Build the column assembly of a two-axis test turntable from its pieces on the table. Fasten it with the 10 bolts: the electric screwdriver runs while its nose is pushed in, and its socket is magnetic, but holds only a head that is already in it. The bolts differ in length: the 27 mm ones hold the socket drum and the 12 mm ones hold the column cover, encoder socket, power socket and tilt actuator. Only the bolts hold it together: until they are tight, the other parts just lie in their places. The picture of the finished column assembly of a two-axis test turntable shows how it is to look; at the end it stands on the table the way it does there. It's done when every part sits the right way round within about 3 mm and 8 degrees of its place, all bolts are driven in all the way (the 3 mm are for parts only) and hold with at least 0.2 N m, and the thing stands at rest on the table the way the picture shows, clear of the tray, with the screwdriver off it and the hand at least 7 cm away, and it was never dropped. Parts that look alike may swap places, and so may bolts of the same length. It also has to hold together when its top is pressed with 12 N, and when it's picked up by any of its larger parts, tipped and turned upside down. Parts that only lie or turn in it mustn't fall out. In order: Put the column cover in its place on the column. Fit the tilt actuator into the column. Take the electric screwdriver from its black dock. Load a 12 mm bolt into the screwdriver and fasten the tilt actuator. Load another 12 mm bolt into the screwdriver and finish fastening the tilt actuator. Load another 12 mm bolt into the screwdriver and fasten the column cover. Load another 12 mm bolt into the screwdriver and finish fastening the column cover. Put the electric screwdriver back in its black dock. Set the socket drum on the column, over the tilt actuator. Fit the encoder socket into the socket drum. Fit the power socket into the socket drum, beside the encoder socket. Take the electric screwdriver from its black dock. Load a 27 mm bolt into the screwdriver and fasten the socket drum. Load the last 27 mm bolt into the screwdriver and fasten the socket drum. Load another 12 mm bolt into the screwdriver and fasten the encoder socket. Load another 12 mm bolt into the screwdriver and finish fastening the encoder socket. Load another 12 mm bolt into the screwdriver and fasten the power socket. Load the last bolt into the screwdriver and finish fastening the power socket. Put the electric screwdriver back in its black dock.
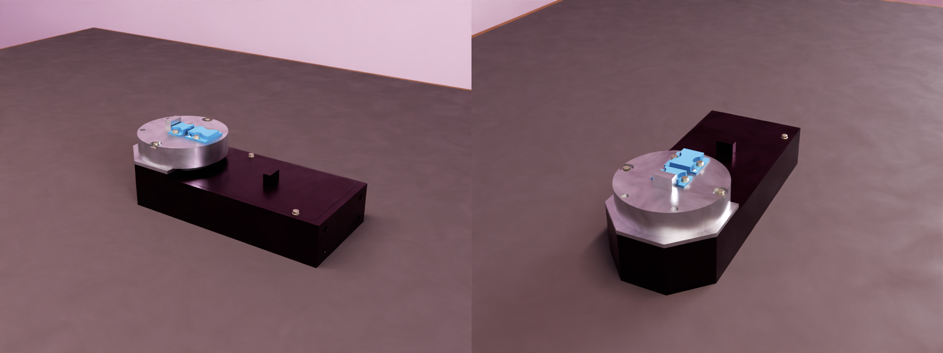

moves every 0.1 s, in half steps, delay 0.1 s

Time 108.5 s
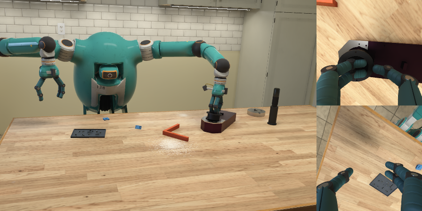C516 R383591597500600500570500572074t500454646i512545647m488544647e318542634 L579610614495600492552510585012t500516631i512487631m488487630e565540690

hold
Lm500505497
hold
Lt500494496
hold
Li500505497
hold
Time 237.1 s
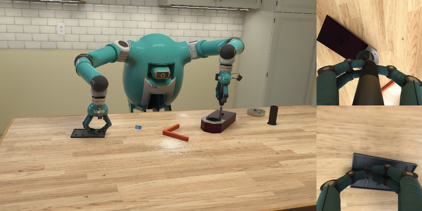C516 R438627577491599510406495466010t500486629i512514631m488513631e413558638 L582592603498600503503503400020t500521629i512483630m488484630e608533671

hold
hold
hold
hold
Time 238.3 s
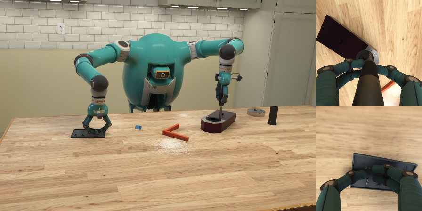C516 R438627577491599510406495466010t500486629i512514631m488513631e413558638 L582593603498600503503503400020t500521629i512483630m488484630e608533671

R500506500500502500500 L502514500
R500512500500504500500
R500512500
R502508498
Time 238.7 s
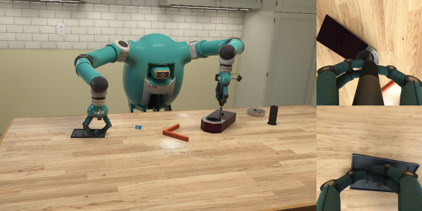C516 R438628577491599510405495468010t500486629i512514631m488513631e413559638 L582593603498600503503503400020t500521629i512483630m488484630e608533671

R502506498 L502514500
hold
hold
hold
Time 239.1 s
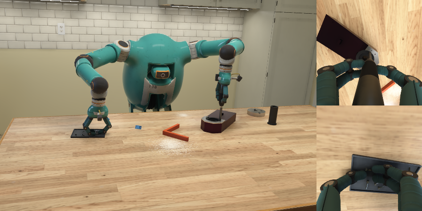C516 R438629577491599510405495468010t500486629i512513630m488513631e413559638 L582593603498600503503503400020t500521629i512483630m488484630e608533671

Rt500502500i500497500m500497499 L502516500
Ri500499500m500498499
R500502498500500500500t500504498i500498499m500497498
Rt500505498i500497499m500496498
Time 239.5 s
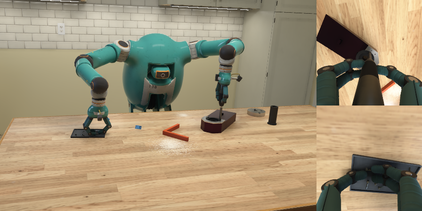C516 R438629577491599510405495468007t500487629i512512630m488511630e413559638 L582593603498600503503503400020t500521629i512483630m488484630e609533671

hold
Rt500503499 L502514500i500513495
Rt500501500m500499500
Rt500502500i500498500m500498500 Lt500486493
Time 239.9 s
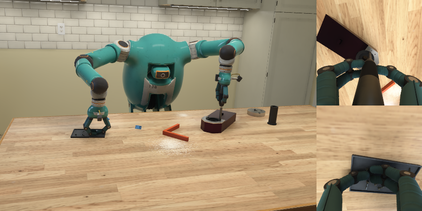C516 R438629577491599510405495468000t500492627i512509629m488508629e413559638 L582593603498600503503503400020t500521629i512483630m488484630e609533671

hold
Rt500502499m500498499
Rt500502499i500498499m500498499 L502516500
Rm500498500
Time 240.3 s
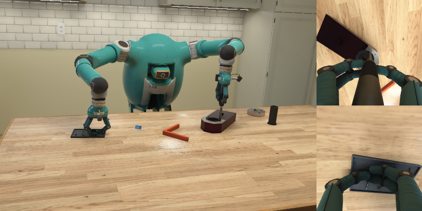C516 R438629577491599510405495468000t500494627i512508629m488506629e413559638 L582593603498600503503503400021t500521629i512482630m488484630e609533671

Rt500502500
Ri500498500
Rm500498500
hold
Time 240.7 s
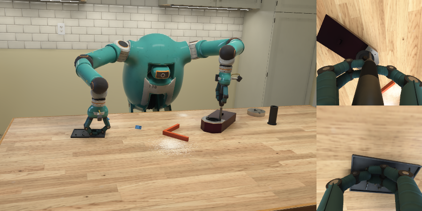C516 R438629577491599510405495468000t500495627i512506629m488505629e413559638 L582593603498600503503503400021t500521629i512482630m488484630e609533671

Rt500500501m500499500
hold
R500498498t500501500
R500494498
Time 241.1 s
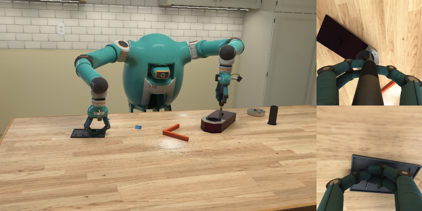C516 R438629577491599510405495468000t500495628i512506629m488505629e413559638 L582593603498600503503503400021t500521629i512482630m488484630e609533671

R500492498
R500490500
R500490500
R500492498i500500501
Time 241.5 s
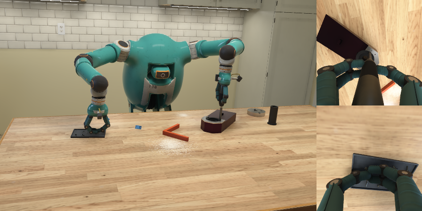C516 R438627577491599510405495468000t500495628i512506629m488505629e413558638 L582593603498600503503503400021t500521629i512482630m488484630e609533671

hold
hold
hold
hold
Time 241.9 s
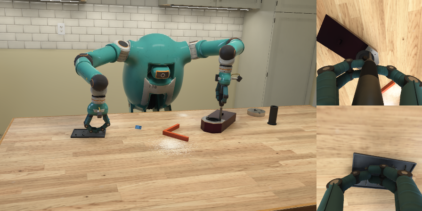C516 R438626577491599510405495468000t500495628i512506630m488505629e413558638 L582593603498600503503503400021t500521629i512482630m488484630e609533671

hold
Rm500499500
hold
hold
Rt500501500
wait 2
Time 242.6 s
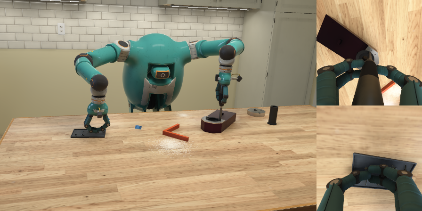C516 R438626577491599510405495468000t500495628i512506630m488505630e413558638 L582593603498600503503503400021t500521629i512482630m488484630e609533671

Ri500499500
hold
R500498498 L502514498
R500490498 L502510500
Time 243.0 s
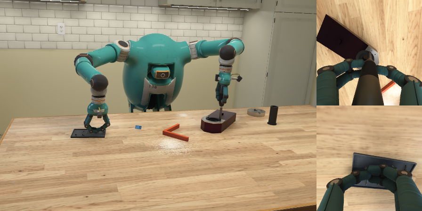C516 R438626577491599510405495468000t500495628i512506630m488505630e413558638 L582593603498600503503503400021t500521629i512482630m488484630e609533671

R506478501500500498500 L500502500i500513494
R516468510501498494500 L500490500
R533466519502494490500 L500480500
R557474531503492484500 L502464500
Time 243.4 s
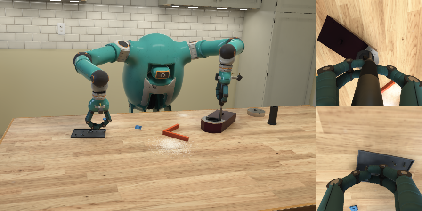C516 R441620578494599510406498467000t500495628i512506630m488505630e411556638 L582592603498600504503504400021t500521629i512482631m488484631e608533671

R573482540505490478500 L501452504497498503500
R584490547503488474500e488500508 L501458516497496512500
R590492550504486472500 L502468531495496523500
R590490550502486472500 L502486549492494537500
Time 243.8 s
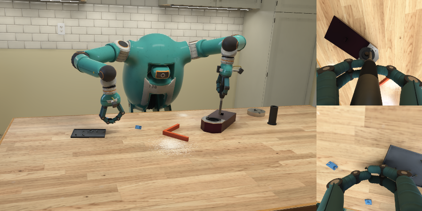C516 R458617587510599513410514459000t500495628i512506630m488505630e409555640 L582583605492600502505502400020t500521629i512482631m488484631e610529673

R591490550502486472500 L503500564491490549500
R590490550502488472500 L503508572490490557500
R590492550502488472500 L502510576491490560500
R588492549500488471500 L502510578493490560500
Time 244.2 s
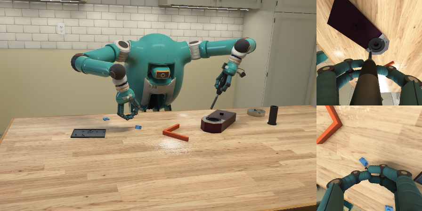C516 R479614598529595515419532450000t500495628i512506630m488505630e408558641 L582583619456590492512497401020t500521629i512482631m488484631e629534691

R588492549498488471500 L500510576493490560500
R588492549498488471500e510520500 L500512576493490560500
R590492550498488473500 L497514569494492558500t500487493
R590492548496488472500 L489516551494494546500
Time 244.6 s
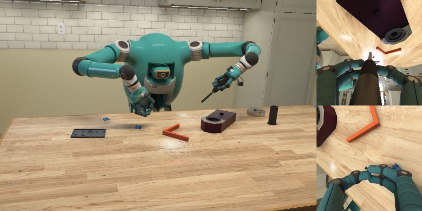C516 R499612609546587518433547443000t500495628i512505630m488505630e409563641 L581584635423562484520499402020t500520629i512482631m488484631e642540714

R588496549496490471500 L483520533497496532500
R588492549496490471500 L481512514498498518500
R590492550494490472500 L485510505
R590492548494490472500e532534495
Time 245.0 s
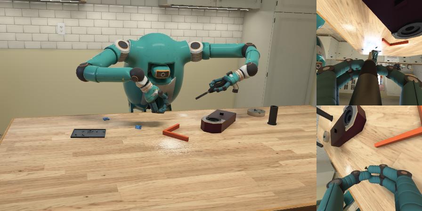C516 R519610620562576519449558436000t500495628i512505630m488505630e414570640 L577587641413545480522501403020t500520629i512482631m488484631e645543723

R588492547494492472500
R584492547494492472500
R575494543493494474500
R555496530494496482500
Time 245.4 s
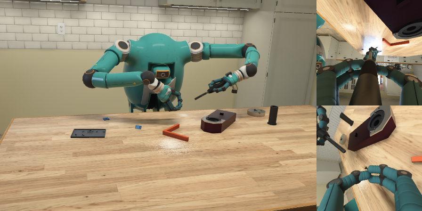C516 R539608631575563520466563430000t500495628i512505630m488505630e422578639 L576588641413545480522501403020t500520629i512482631m488484631e645544723

R535498520496498489500
R516498510
R503500503500500498500
hold
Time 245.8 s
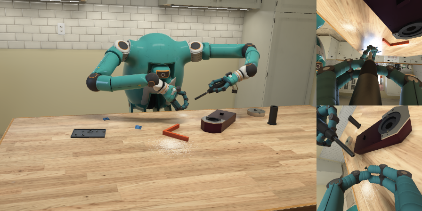C516 R545607634579558520472564428000t500495628i512505630m488505630e427583640 L576588641413545480522501403020t500520629i512482631m488484631e645544723

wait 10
Lt500487494
hold
hold
hold
hold
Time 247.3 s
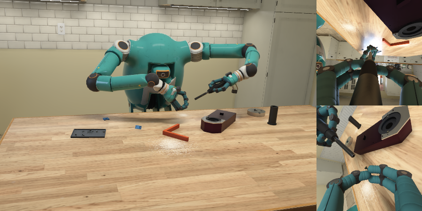C516 R545607634579557520472564428000t500495628i512505630m488505630e427583640 L576588641413545480522501403020t500521629i512482631m488484631e645544723

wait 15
Lm500512493
hold
L498500500498502500500
L495502497492506498500
L493506496486510497500
L489508496478514495500
L487510493475518495500
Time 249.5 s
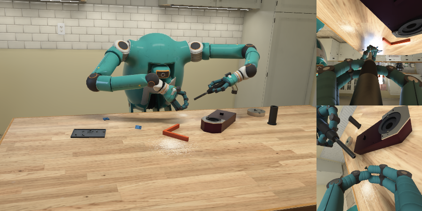C516 R545607634579557520472564428000t500495628i512505630m488505630e427583640 L575589641412545482518495402020t500521629i512483631m488484630e645545722

L485510493475518495500
L485510495477516495500e497508485
L487508495480512496500
L486506497488508497500
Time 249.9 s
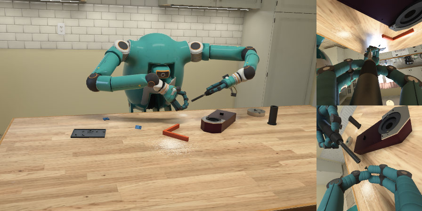C516 R545607634579557520472564428000t500495628i512505630m488505630e427583640 L572591639412545485505476403020t500521629i512482631m488484630e644548718

L490504498494504499500
L494504499
L494502499
L494502499
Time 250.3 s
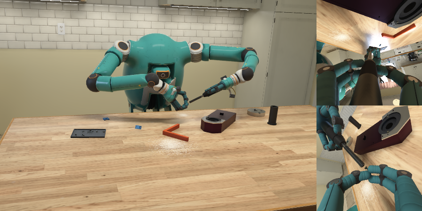C516 R545607634579557520472564428000t500495628i512505630m488505630e427583639 L570592639412545486501470405020t500521629i512482631m488484630e643550717

L496502499
hold
L498498500500500498500
L494494499501500496500
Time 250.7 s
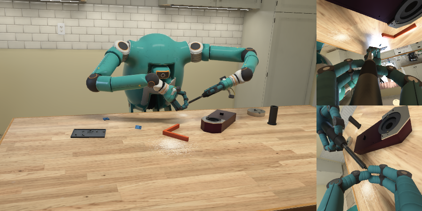C516 R545607634579557520472564428000t500495628i512505630m488505630e427583639 L569593639412545486501470404020t500521629i512482631m488484630e643550716

L492490498502500492500
L490486498503500484500
L484478497505500477500
L481474494510498472500
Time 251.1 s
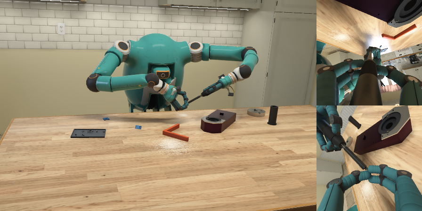C516 R545607634579557520472564428000t500495628i512505630m488505630e427583639 L568591638415551486499472404020t500521629i512482631m488484630e643548715

L481474494515496468500
L480476496511498468500
L480480496499510467500m500511494
L482484496496512471500
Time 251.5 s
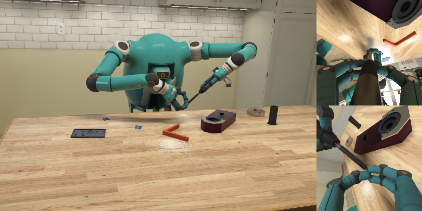C516 R545607634579557520472564428000t500495628i512505630m488505630e426583639 L564586637429570490495480402020t500521629i512482631m488484630e640540709

L484486497507496479500
L488492497513488486500
L494496499506496493500
L500498500498504498500
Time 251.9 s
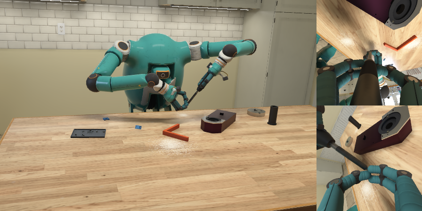C516 R545607634579557520472564428000t500495628i512505630m488505630e427583639 L561584636442581493491485401020t500521629i512482631m488484630e637536702

L504496501
L506492501
L508488502e501488506
L510484502
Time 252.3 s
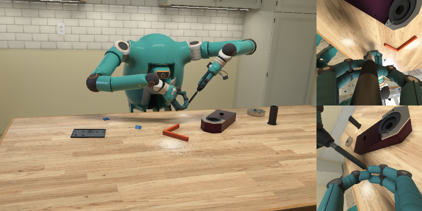C516 R545607634579557520472564428000t500495628i512505630m488505630e427583639 L561583636443582493490485402020t500521629i512482631m488484630e637536702

L514480503
L514484503
hold
hold
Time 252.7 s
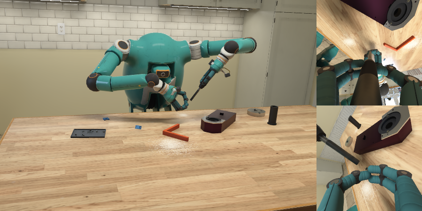C516 R545607634579557520472564428000t500495628i512505630m488505630e427583640 L564580637442582493490485402020t500521629i512482631m488484630e637533704

hold
Li500514493
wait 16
L506502501501496506500
L516508503503490515500
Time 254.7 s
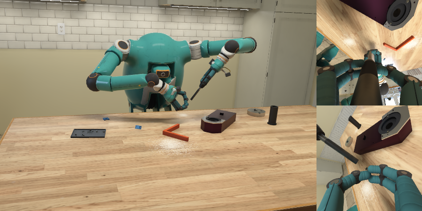C516 R545607634579557520472564428000t500495628i512505630m488505630e427583640 L564579637443582493490485402020t500521629i512483631m488484630e637533704

L527516508508484530500
L539524510512478541500
L545530510514476548500
L545528512516478548500
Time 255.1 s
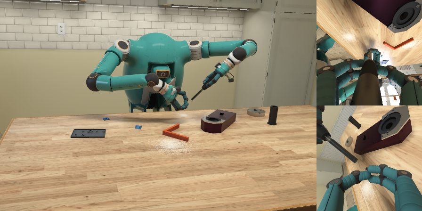C516 R545607634579557520472564428000t500495628i512505630m488505630e427583640 L569583638428568490504490401020t500521629i512483631m488484630e641538712

L535522509514484540500
L523516505509488526500
L510508502505494515500i500513493
hold
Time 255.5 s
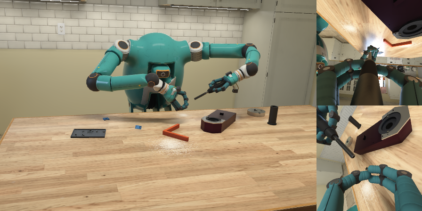C516 R545607634579557520472564428000t500495628i512505630m488505630e427583640 L576588640412545485519503402020t500521629i512483631m488484630e644544720

L500500500
hold
hold
hold
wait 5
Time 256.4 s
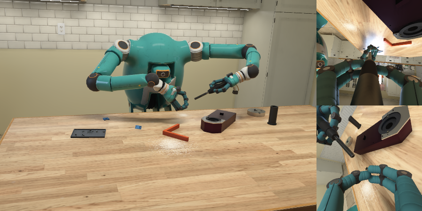C516 R545607634579557520472564428000t500495628i512505630m488505630e427583640 L577588640411543485519504402020t500521629i512483630m488484630e644545720

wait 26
L494502501496500499500
L486510499490502498500
L478516497487504495500
L470520498485506495500
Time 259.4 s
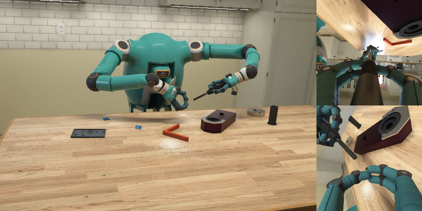C516 R545607634579557520472564428000t500495628i512505630m488505630e427583640 L575589640412544484518499402020t500521629i512483630m488484630e644545720

L472516496486504497500
L482510496492502498500
L490504498
L494502499
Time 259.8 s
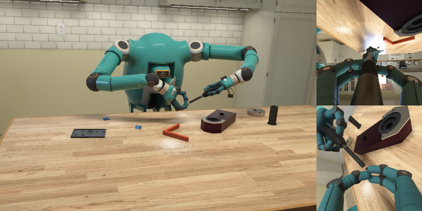C516 R545607634579557520472564428000t500495628i512505630m488505630e427583640 L570593639412544483515491402020t500521629i512483630m488484630e644548718

L496502499
L498502500
L498500500
L498498500500500498500
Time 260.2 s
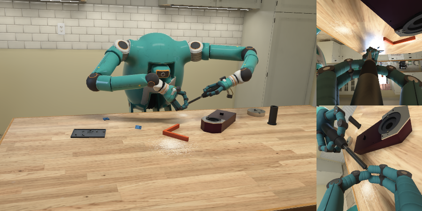C516 R545607634579557520472564428000t500495628i512505630m488505630e427583640 L569593639412544482515491402020t500521629i512483630m488484630e643548717

L496494499501500494500
L492490498502500490500
L488484497503500484500
L484478497505500477500
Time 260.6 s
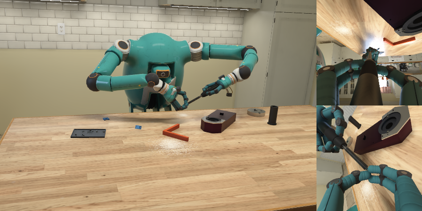C516 R545607634579557520472564428000t500495628i512505630m488505630e427583640 L568592638415549483515492401020t500521629i512483630m488484630e643547717

L483474494508498471500m500510495
L481474494515496468500e486454470
Re499498496 L478476495509500467500
L478480495497512467500e483470464
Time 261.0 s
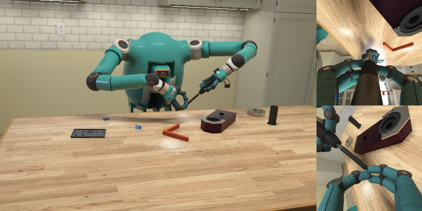C516 R545607634580557520472564428000t500495628i512506630m488505630e426582640 L564586637428568486515495401020t500521629i512483630m488484630e641539712

L482488498498510471500
L485478495507496479500
L490498500513490488500
L495496497503498495500
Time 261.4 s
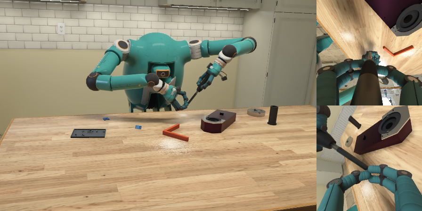C516 R545607634579557520472564428000t500495628i512506630m488505630e426582640 L560584637441580490512496401020t500521629i512483630m488484630e637533705

L500498500
R500498500 L502496500
L506492501
L508488502
